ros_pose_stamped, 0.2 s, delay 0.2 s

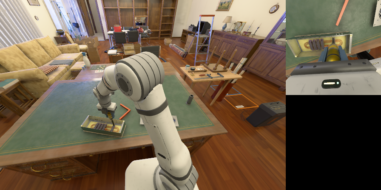R 440 319 149, -1 1 -100, -28 -96 0, 33. Base. Camera 7 139 709, 74 -9 -66, -12 -99 0
pose: {position: {x: 0.4400, y: 0.3191, z: 0.1494}, orientation: {x: -0.990, y: 0.143, z: 0.003, w: 0.002}}
gripper: {position: 0.0330}
base: {forward: 0.0000, left: 0.0000, turn_left: 0.000}

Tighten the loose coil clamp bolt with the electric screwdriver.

pose: {position: {x: 0.4397, y: 0.3191, z: 0.1455}, orientation: {x: -0.990, y: 0.143, z: 0.008, w: 0.003}}
gripper: {position: 0.0000}
base: {forward: 0.0002, left: 0.0000, turn_left: 0.000}
